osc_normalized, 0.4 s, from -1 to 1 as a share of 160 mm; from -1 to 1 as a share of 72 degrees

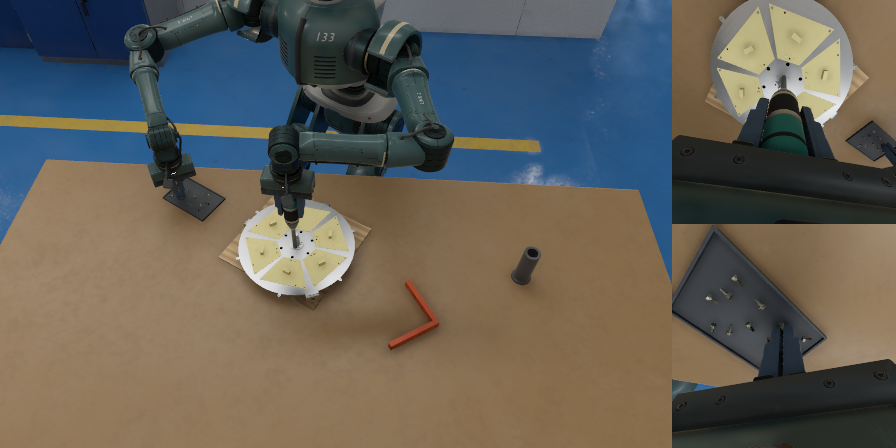R 489 -182 17, 1 0 -100, 85 -53 1, 2. L 471 203 193, 0 0 -100, 42 -91 0, 36. Base. Camera 1065 728 1173, -50 -34 -80, -56 83 0

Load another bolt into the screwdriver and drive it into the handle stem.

[-0.065, 0.124, 0.144, 0.123, 0.005, 0.062, 1.00, 0.001, 0.000, -0.003, 0.000, 0.000, 0.000, 0.59, 0.000, 0.000, 0.000]
